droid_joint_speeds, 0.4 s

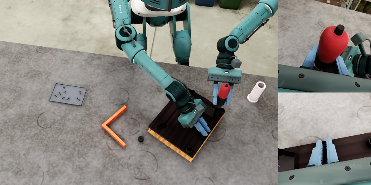R joints 82 0 -88 37 -84 36 -18, 715 67 826, 52 55 -65, 73 -68 1, 11. L joints 112 31 -115 92 -129 41 71, 668 108 959, 83 -20 -52, -25 -97 -3, 34. Torso joints 261. Base. Camera 1154 -239 1830, -54 6 -84, 10 100 0

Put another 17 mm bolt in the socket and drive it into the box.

[0.00, 0.00, 0.00, 0.00, 0.00, 0.00, 0.00, 0.90, 0.00, 0.00, 0.00, 0.00, 0.00, 0.00, 0.00, 0.91, 0.000, 0.000, 0.000, 0.000]
